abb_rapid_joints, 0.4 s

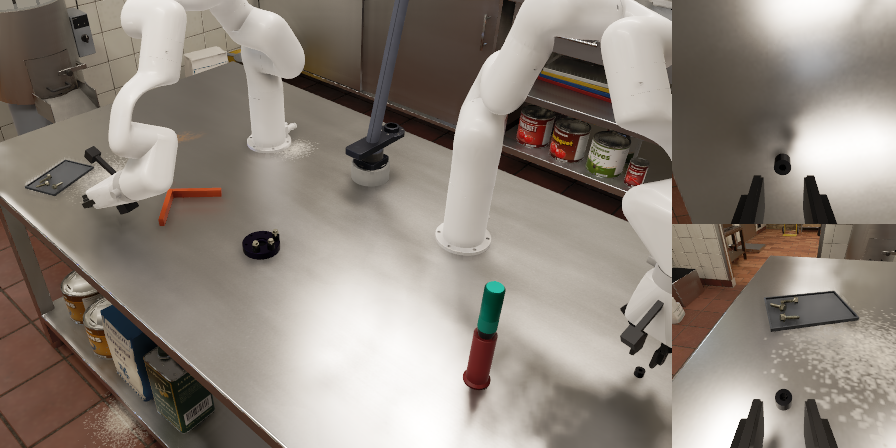R joints 7 36 12 113 -72 74 148, 570 -368 45, 15 -85 -50, -99 -17 0, 30. L joints 61 -18 -136 129 -20 39 -71, 179 778 68, 0 0 -100, -18 -98 0, 29. Camera 1080 887 861, -59 -55 -59, -68 73 0
T_ROB_R: MoveAbsJ [6.8,36.2,11.8,112.7,-72.5,73.5,147.9], vmax, fine, tool0;
T_ROB_R: g_MoveTo 30.1;
T_ROB_L: MoveAbsJ [61.1,-18.3,-136.2,129.1,-20.0,39.1,-71.0], vmax, fine, tool0;
T_ROB_L: g_MoveTo 29.1;

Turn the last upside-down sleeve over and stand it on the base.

T_ROB_R: MoveAbsJ [3.7,37.8,11.6,112.8,-75.7,71.6,148.7], vmax, fine, tool0;
T_ROB_L: MoveAbsJ [61.1,-18.3,-136.2,129.1,-19.9,39.1,-71.0], vmax, fine, tool0;
